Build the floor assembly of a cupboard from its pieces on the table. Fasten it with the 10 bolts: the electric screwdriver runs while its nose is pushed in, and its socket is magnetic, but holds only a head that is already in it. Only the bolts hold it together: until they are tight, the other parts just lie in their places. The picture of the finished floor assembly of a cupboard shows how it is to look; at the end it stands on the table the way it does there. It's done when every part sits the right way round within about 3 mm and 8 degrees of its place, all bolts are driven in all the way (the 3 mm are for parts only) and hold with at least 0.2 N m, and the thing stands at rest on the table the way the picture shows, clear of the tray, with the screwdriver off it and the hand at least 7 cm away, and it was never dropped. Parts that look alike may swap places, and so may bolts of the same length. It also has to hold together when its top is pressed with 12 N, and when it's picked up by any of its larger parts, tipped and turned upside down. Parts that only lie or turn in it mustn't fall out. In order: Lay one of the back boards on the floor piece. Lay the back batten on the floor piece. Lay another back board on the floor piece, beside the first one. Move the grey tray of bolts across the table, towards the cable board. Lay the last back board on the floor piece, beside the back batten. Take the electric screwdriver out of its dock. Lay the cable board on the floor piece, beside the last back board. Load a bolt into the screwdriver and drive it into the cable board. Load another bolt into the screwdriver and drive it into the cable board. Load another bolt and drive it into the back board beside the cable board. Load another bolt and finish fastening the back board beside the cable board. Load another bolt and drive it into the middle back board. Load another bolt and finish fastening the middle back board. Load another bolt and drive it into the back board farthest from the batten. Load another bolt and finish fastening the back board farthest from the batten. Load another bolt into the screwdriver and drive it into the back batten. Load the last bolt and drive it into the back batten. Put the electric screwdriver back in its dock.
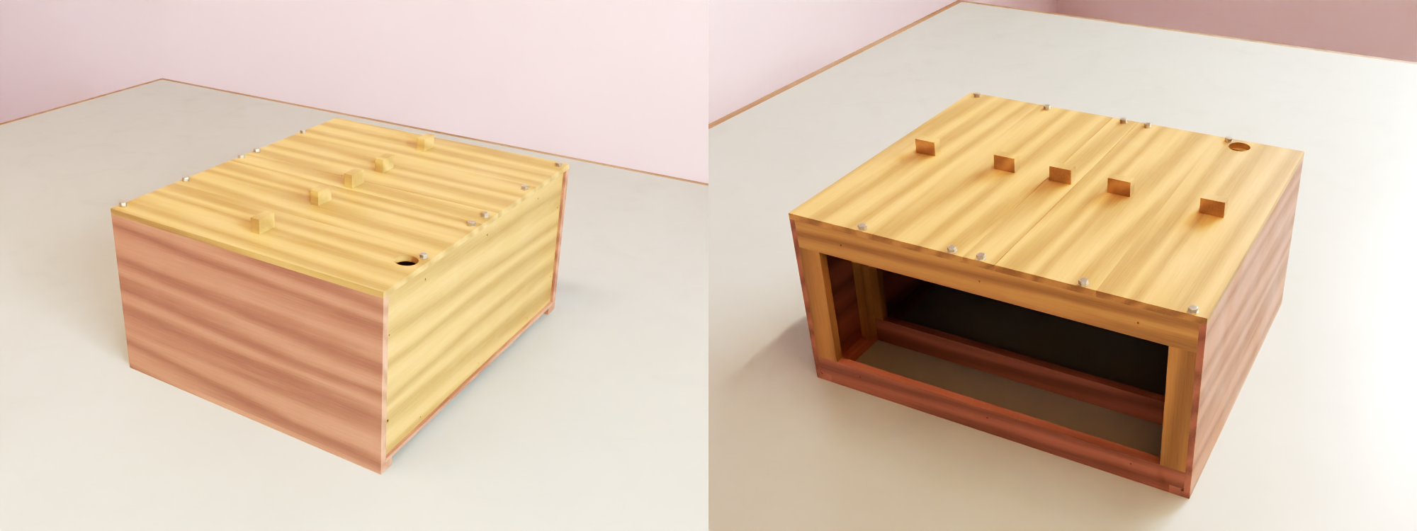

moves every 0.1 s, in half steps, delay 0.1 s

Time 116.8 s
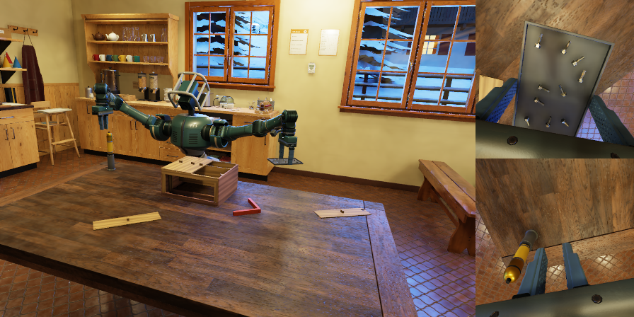C515 R320580672501600500466501406022e308552740 L562598607498600501472499596096e535570670

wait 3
L498500499
L498518499
L496544499
L498570499
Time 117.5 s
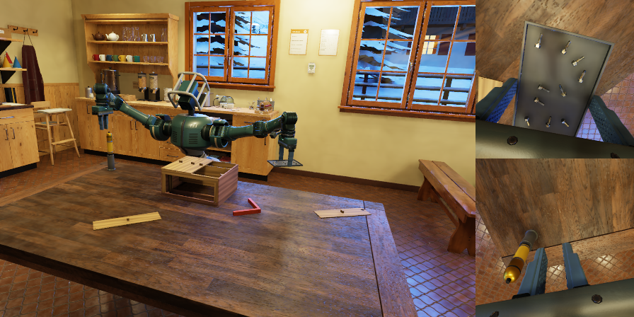C515 R320580672501600500466501406022e308552740 L562604606499600501473499596096e538574672

L496588499
L494598498
L492600498500502500500
L492598498
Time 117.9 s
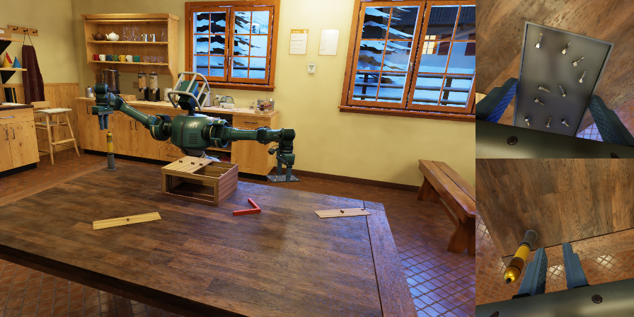C515 R320580672501600500466501406022e308552740 L561625606499600501473499596096e544583677

L495592496
L499578498
L500560500
L499538502
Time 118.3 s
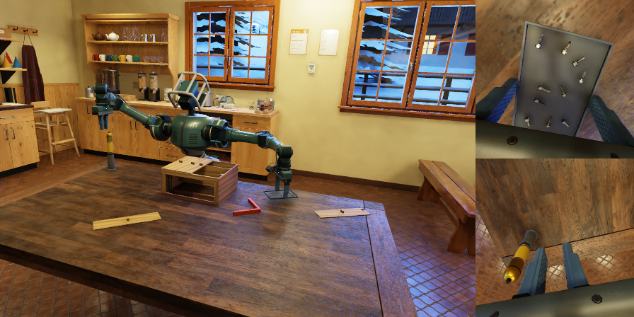C515 R320580672501600500466501406022e308552740 L560644605499600501473499596096e545589678

L499520502
hold
hold
hold
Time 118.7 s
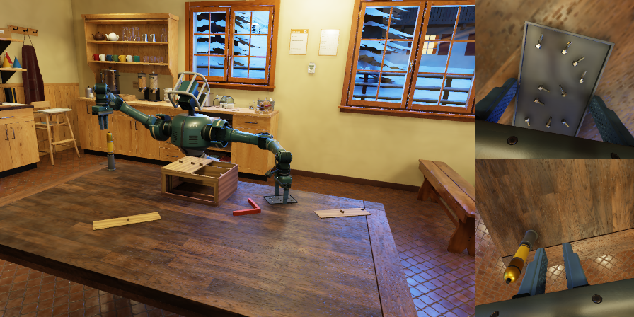C515 R320580672501600500466501406022e308552740 L560647605499600501473499596096e545589678

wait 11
L498494499
L498500499
L500504500
L502506501
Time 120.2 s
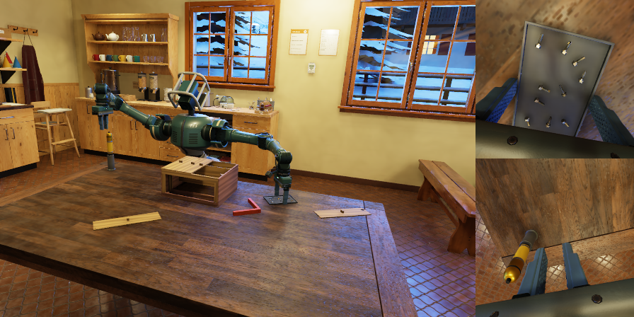C515 R320580672501600500466501406022e308552740 L560649605499600501473499596096e545590678

L500504500
hold
hold
hold
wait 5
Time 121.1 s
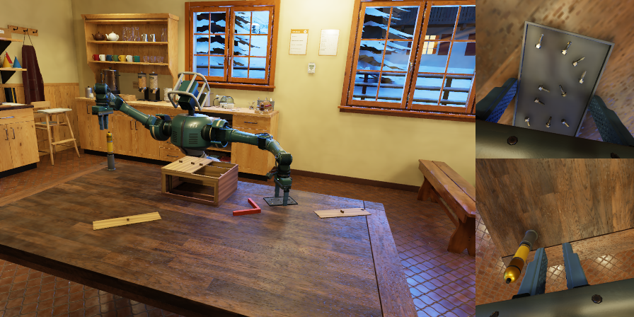C515 R320580672501600500466501406022e308552740 L561650605499600501473498596096e545590678

hold
hold
hold
hold
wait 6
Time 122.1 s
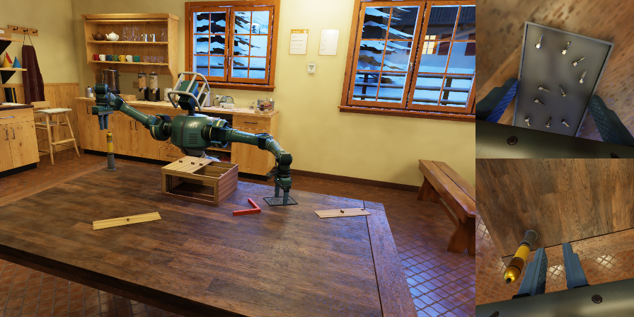C515 R320580672501600500466501406022e308552740 L561650605499600501474498596096e545590678

hold
hold
hold
hold
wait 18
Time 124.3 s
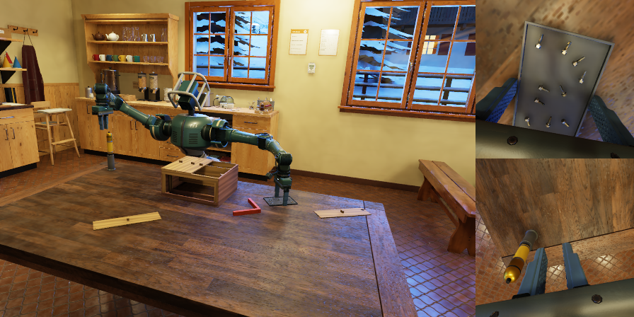C515 R320580672501600500466501406022e308552740 L561650605499600501474498596096e545590678

hold
hold
hold
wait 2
L500502500500500500514
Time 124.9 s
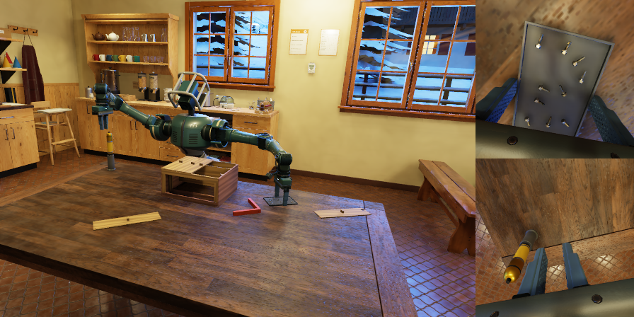C515 R320580672501600500466501406022e308552740 L561650605499600501474498596096e545590678

hold
hold
hold
L500494500
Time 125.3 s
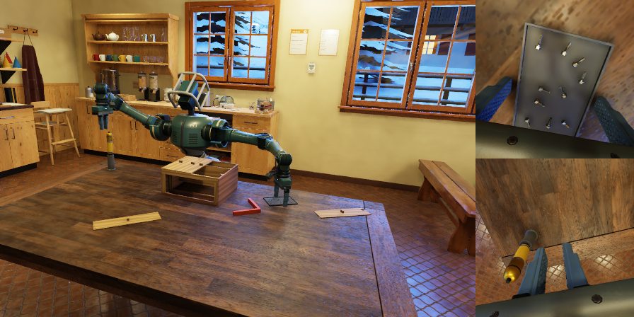C515 R320580672501600500466501406022e308552740 L560650605499600501474498596110e545590677

L498472499
L490448497
L471432492
L452428484
